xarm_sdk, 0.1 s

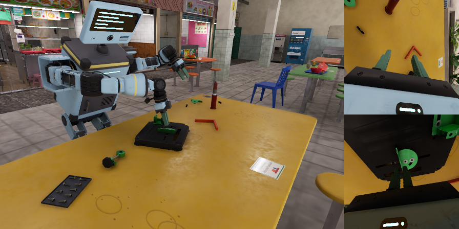R 585 47 94, 24 11 -97, -42 91 0, 9. L 414 457 262, 54 26 -80, 81 -42 41, 56. Base. Camera 1244 -763 529, -57 74 -35, 79 62 3
right.set_servo_cartesian([585.4, 47.3, 94.2, 179.9, 15.0, -155.4])
right.set_gripper_position(69)
left.set_servo_cartesian([413.7, 456.8, 261.6, 152.9, -25.7, 75.3])
left.set_gripper_position(430)
base.move(0.0, 0.0, 0.0)

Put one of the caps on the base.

right.set_servo_cartesian([585.5, 47.3, 94.4, 179.9, 15.0, -155.4])
right.set_gripper_position(73)
left.set_servo_cartesian([395.0, 483.1, 223.1, 155.4, -32.1, 66.2])
left.set_gripper_position(391)
